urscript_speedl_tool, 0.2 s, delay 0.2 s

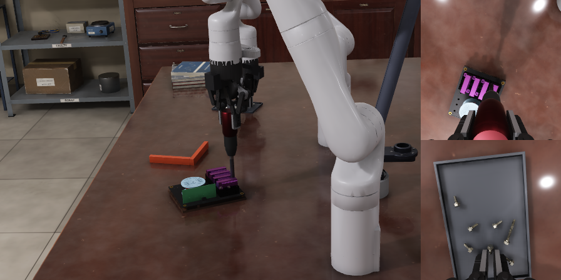R 80 736 2224, 0 100 0, 51 0 86, 6. L 9 558 1571, 0 100 2, 64 1 -77, 38. Camera 1524, -2 36 93, 100 7 0

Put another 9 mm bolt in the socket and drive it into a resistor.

speedl(in_tool([0.000, 0.000, 0.000, 0.00, 0.00, 0.00]), a=5) # right
rq_move(231) # right
speedl(in_tool([-0.002, 0.000, 0.006, 0.00, 0.00, 0.00]), a=5) # left
rq_move(172) # left
